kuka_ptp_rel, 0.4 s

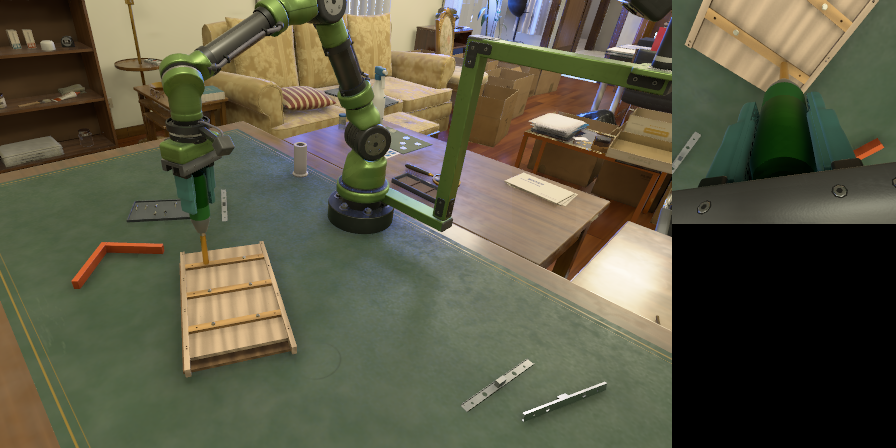R joints 21 20 21 96 -30 77 50, 420 -28 939, 0 0 -100, 94 34 1, 38. Camera 721 629 1331, -60 -60 -53, -73 69 5

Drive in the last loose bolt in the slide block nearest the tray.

GRIP(0.0)
